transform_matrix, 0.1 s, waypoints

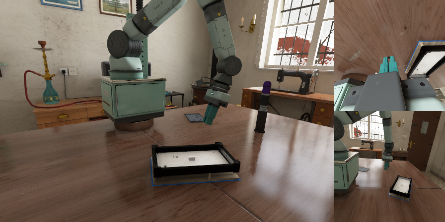R 329 178 88, -8 -31 -95, 97 -25 0, 6. Camera 793 -322 307, -81 53 -27, 54 84 2
matrix: 0.240 0.967 -0.084 0.329 0.917 -0.254 -0.306 0.178 -0.317 -0.003 -0.948 0.088; gripper: 0.006

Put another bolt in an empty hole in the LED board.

matrix: 0.411 0.911 0.035 0.426 0.908 -0.413 0.068 0.094 0.077 0.004 -0.997 0.087; gripper: 0.004
